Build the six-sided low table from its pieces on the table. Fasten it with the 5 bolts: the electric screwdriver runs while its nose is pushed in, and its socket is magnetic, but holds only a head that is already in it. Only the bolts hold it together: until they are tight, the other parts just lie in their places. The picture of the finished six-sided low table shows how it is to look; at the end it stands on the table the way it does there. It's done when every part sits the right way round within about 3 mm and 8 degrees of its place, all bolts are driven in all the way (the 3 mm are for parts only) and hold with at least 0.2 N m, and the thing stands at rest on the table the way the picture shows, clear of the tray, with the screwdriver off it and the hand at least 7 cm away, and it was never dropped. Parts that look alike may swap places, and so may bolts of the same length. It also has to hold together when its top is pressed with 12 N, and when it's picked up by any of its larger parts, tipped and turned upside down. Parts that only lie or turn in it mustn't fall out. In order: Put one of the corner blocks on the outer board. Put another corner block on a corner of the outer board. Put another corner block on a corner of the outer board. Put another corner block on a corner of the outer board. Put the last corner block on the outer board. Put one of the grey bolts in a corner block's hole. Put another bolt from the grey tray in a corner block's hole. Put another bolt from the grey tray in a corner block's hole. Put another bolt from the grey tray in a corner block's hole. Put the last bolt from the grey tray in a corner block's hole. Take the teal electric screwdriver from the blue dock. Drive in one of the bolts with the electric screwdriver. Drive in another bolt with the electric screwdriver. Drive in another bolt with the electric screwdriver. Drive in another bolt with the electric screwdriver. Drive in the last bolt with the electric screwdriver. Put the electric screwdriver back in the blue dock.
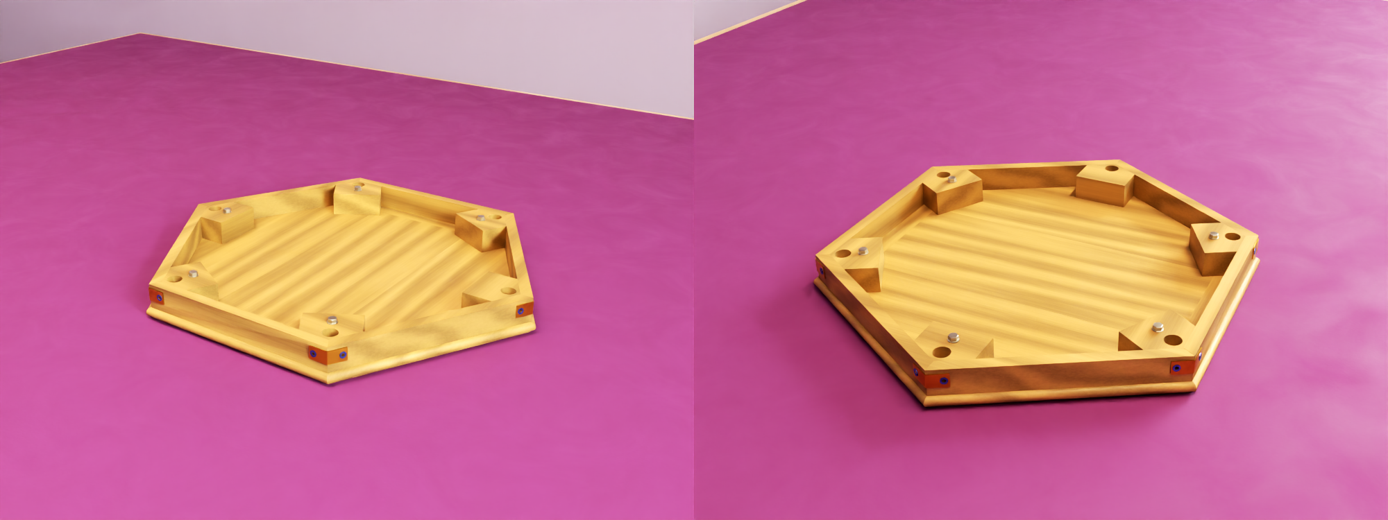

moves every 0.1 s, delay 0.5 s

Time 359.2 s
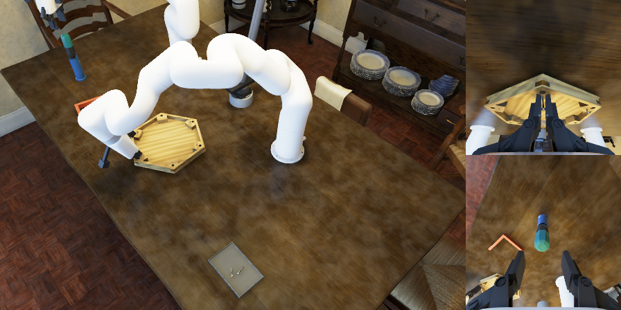C550 R326703591499600500520500598056e432631603 L415758465527592527428500570006e494660473

hold
hold
hold
Le502498493
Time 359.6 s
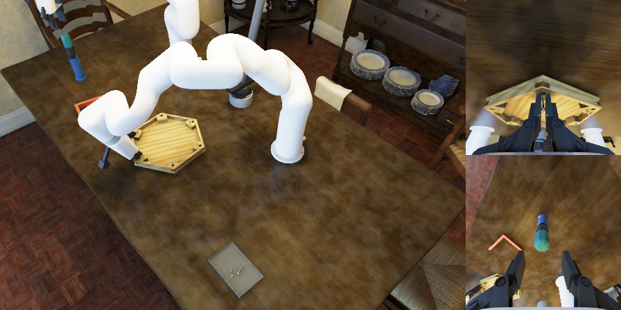C550 R326703591499600500520500598056e432631603 L415759465527592527428500570006e494661473

hold
hold
hold
hold
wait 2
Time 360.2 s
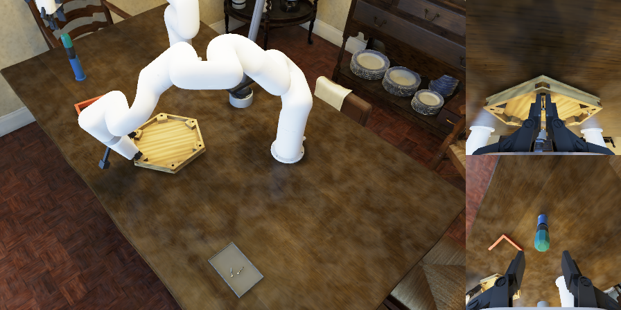C550 R326703591499600500520500598056e432631603 L415759465527592527428500570006e494660471

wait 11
L500500500500500500515
L500500500500500500507
hold
hold
hold
hold
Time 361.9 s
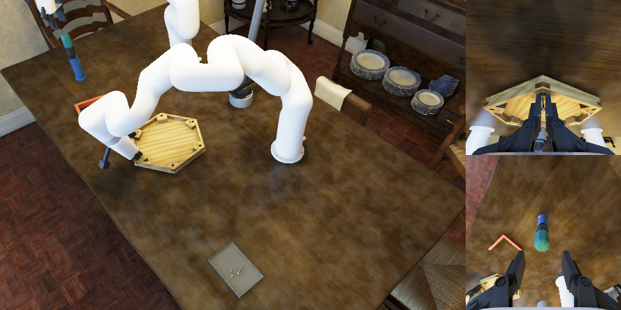C550 R326703591499600500520500598056e432631603 L415759465527592527428500570006e494660471

hold
hold
hold
hold
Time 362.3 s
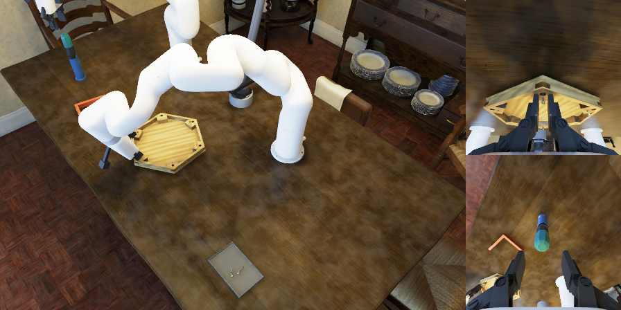C550 R326703591499600500520500598056e432631603 L415759465527592527428500570013e494660471

hold
hold
hold
hold
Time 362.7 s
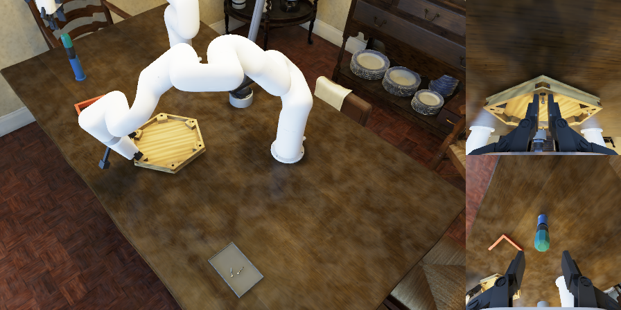C550 R326703591499600500520500598056e432631603 L415759465527592527428500570013e494660471

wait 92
L500499500
L500492500
L501484498499499501504
L507479489497497502500
L517481478495495502503
L526486467494492503500
L529489460492490505500
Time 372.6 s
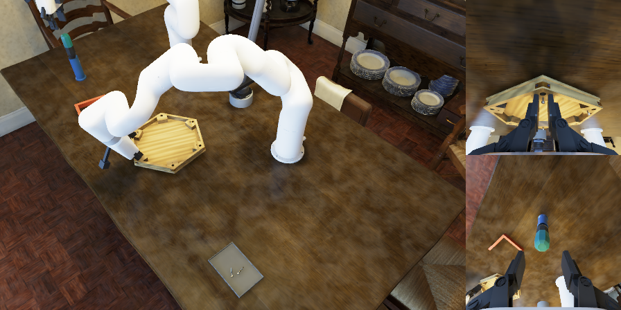C550 R326703591499600500520500598056e432631603 L415758465527592527428500570013e495660471

L533493457491490505500
L533494459491491505504
L532495459491491505500
L532496457492491505506
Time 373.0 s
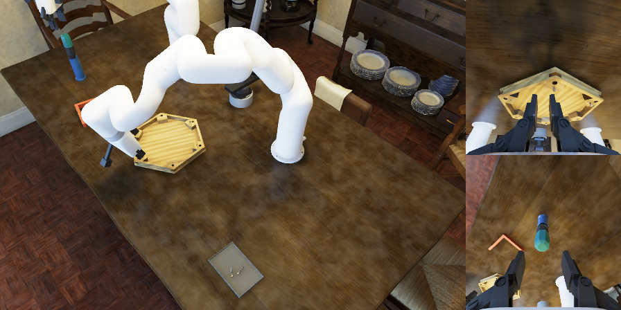C550 R326703591499600500520500598056e432631603 L421750457522595523424502565017e503651471

L533497459492491505500
L533496458492491505500
L532498459492492505500
L532500458493492505504
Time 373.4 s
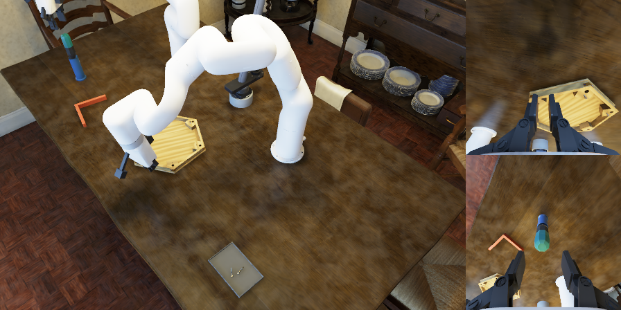C550 R326703591499600500520500598056e432631603 L435747440512598513415503553019e516641471

L533501457493491505500
L533502458493491505500
L532504460492492504500
L532504459492492504504
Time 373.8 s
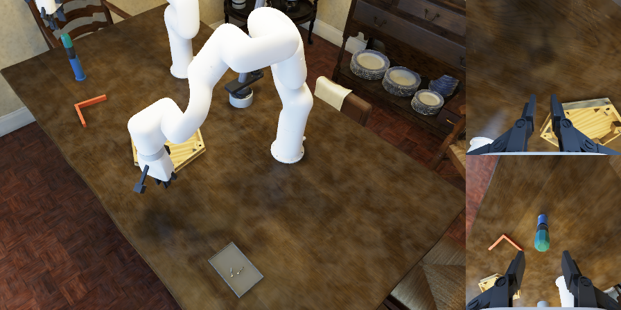C550 R326703591499600500520500598056e432631603 L449746422503600503409502541022e526636470

L532505459492491504500
L533506458492491503500
L532508459492491502500
L531507459491491502500
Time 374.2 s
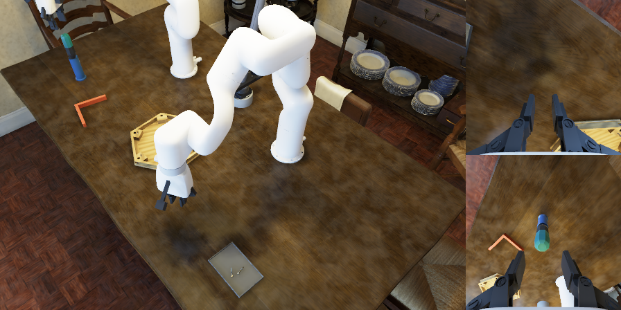C550 R326703591499600500520500598056e432631603 L463747405497600493404499529026e533634469

L533509459490490501500
L533509457490490501505
L532510459490490500500
L533509458489489499500e479510489
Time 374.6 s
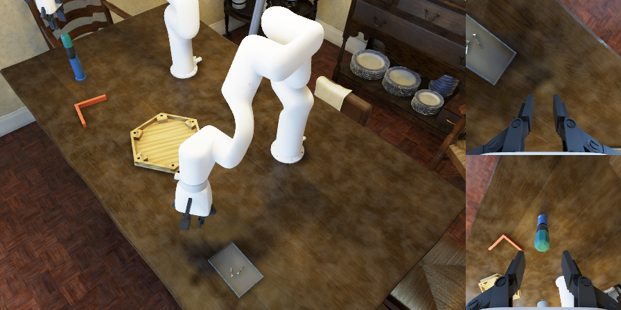C550 R326703591499600500520500598056e432631603 L476749387494598481402498517030e535634467

L529508462490490498500
L526509466490492498497
L517510476493495499500
L508513490497497499500
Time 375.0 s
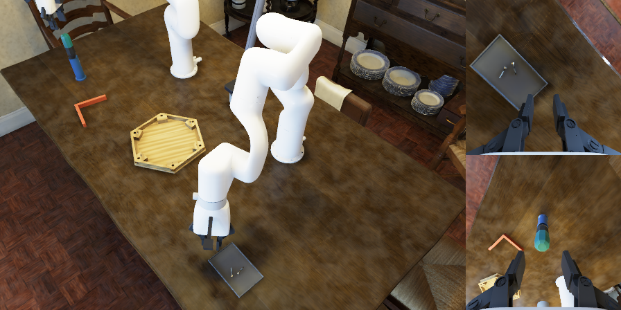C550 R326703591499600500520500598056e432631603 L490753370497594467400498503033e531636462

L502509496498499500500
hold
L500500500
hold
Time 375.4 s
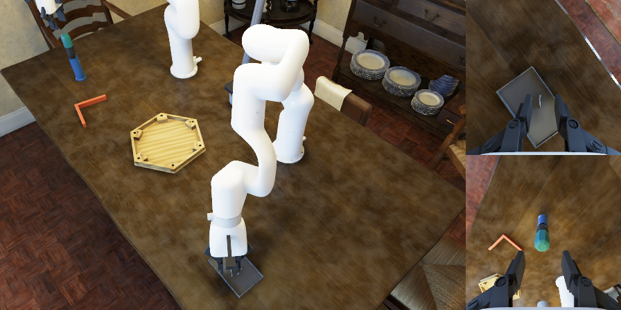C550 R326703591499600500520500598056e432631603 L501757356504590456400500491032e523641457

hold
hold
hold
hold
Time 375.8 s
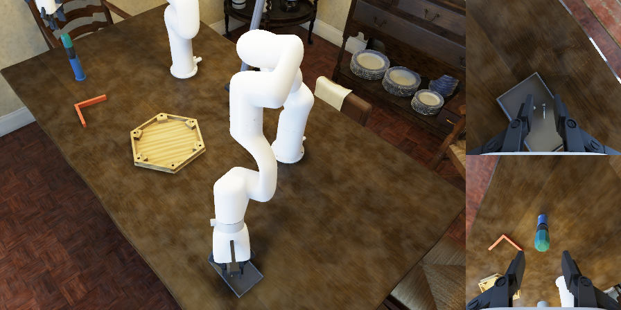C550 R326703591499600500520500598056e432631603 L502759355504589454400500490032e521643456

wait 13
L500500500500500500479
L500502500500499500500
L500504500500498500500
L500506501500498500500
L500505500500498500500
L500506501
L500505500500498500500
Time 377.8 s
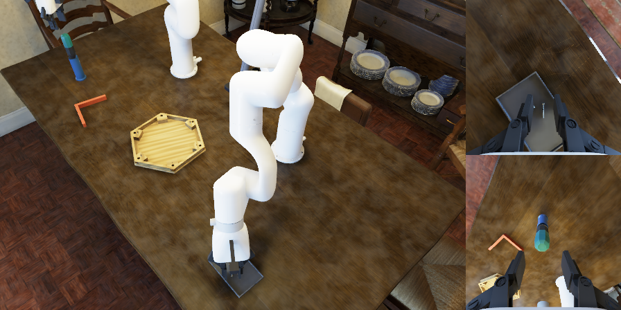C550 R326703591499600500520500598056e432631603 L502759355504589454400500490032e520643456

L501506501
L500505500
L500505500
L500505500
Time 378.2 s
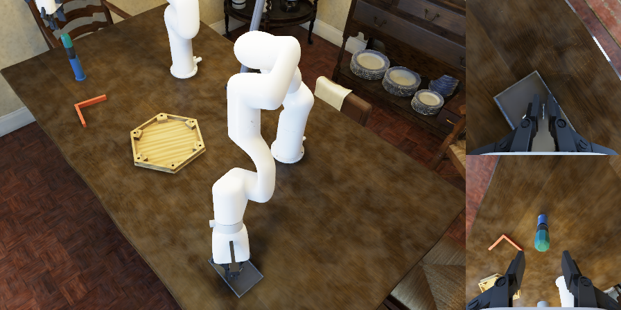C550 R326703591499600500520500598056e432631603 L502762355506589455401500487011e518644455

L500504499
L499505500
L500504500
L500504501
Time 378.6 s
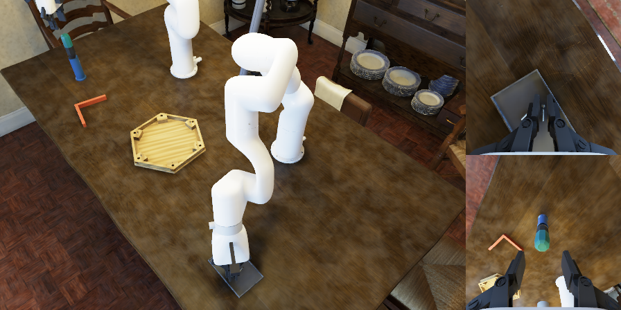C550 R326703591499600500520500598056e432631603 L502764356507589455401500485011e517645454

L500504500
L500500500
hold
hold
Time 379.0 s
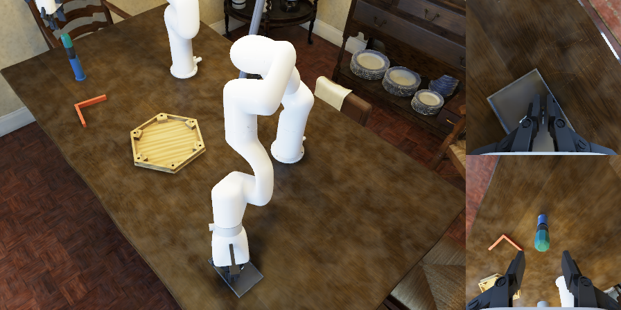C550 R326703591499600500520500598056e432631603 L502766355506589455401500485011e516646453

hold
hold
hold
hold
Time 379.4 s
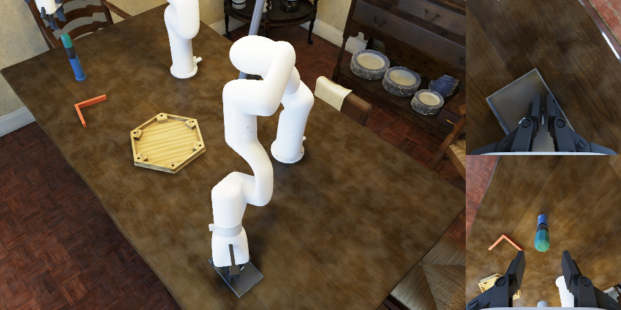C550 R326703591499600500520500598056e432631603 L502766356507589455401500485011e516646453

hold
hold
hold
hold
hold
hold
L500500500500500500489
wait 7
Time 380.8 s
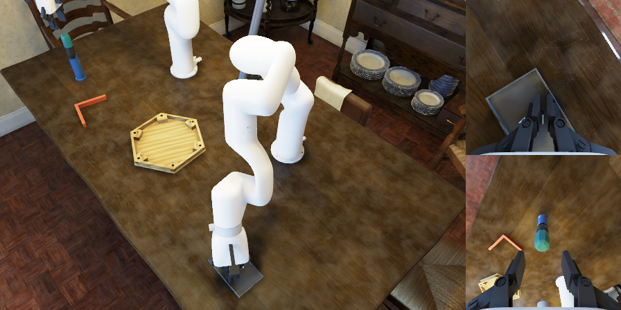C550 R326703591499600500520500598056e432631603 L502766356506589455401500485007e516646453

hold
hold
hold
hold
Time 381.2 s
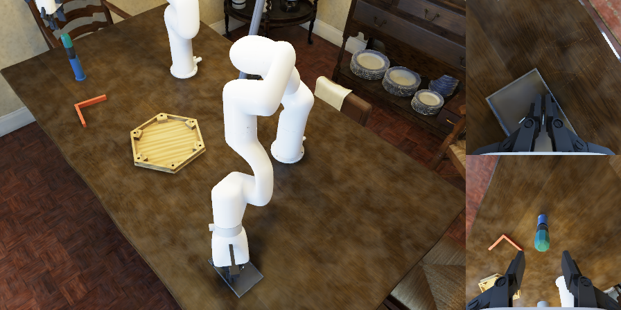C550 R326703591499600500520500598056e432631603 L502766356506589455401500485006e516646453

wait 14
L500498500
L500494501500498500500
L501492501500493500500
L501495502500482500500
L501498504500474500500
L500499505500470499500
L502499504500468499500
L500499505500468499500
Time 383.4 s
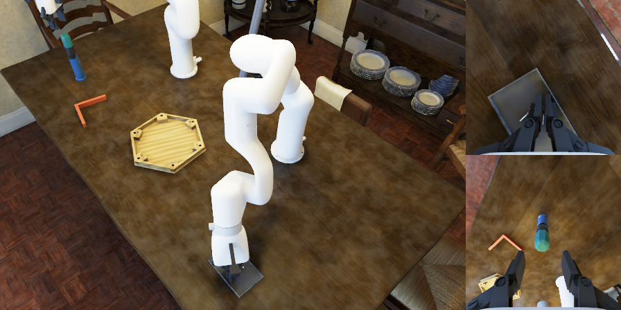C550 R326703591499600500520500598056e432631603 L502764356508589455402499481006e516645455

L500501505500472499500
L499503504500479499500
L501504502500487499500
L500505501
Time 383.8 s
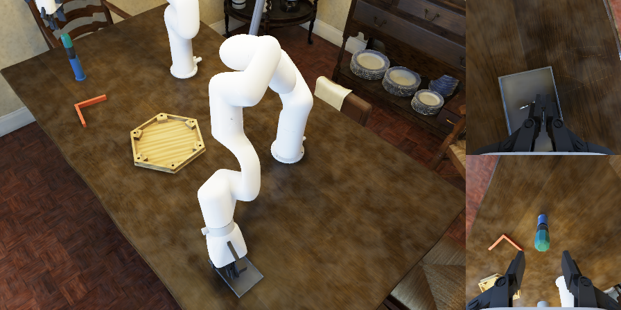C550 R326703591499600500520500598056e432631603 L503763358525589462418499443006e506650462

L501505500500498500514
L501504500500500500507
hold
L499500500
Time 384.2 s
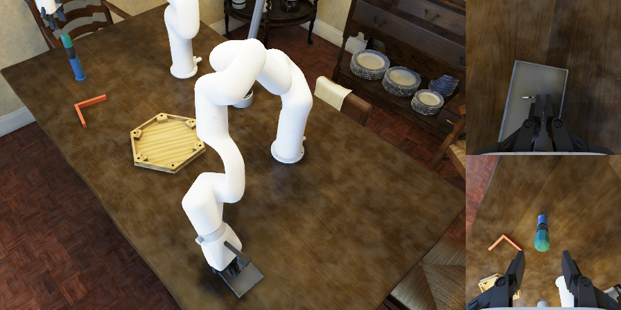C550 R326703591499600500520500598056e432631603 L503764359536589471438499421006e501655463

hold
hold
hold
hold
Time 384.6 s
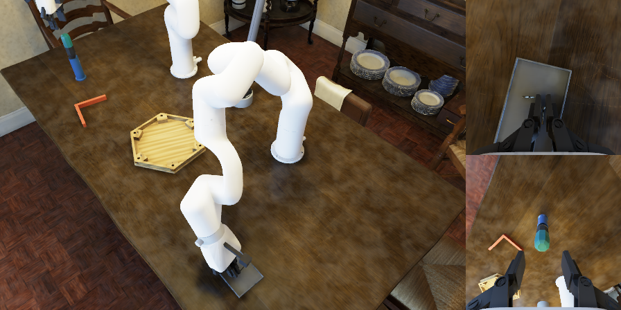C550 R326703591499600500520500598056e432631603 L503766359537589472440500420015e499657463

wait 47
L500496500
L500488500
L500481499504506501505
L500481500510516503500
L502485500514525505504
L500488500516530507500
